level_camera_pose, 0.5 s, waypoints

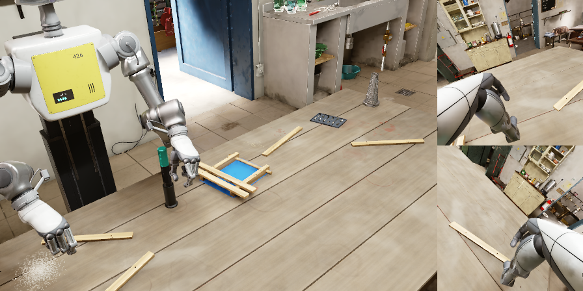R -454 707 736, 2 100 -2, 82 -3 -57, 21, tips 15 25 122, 17 77 124, 7 47 80, -11 44 71. L -171 704 998, -20 94 -26, -66 7 74, 24, tips 15 -23 122, 17 -79 124, 7 -47 80, -11 -43 71. Base. Camera 876, -4 50 87, 100 7 0
R386677434502600498582497443021t500500500i500500500m500500500r500500500 L457676500480594474434507574024t500500500i500500500m500500500r500500500 B500500500

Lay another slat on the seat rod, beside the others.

R409698436504600496578494438021t499500500 L431694466475586456415502552023
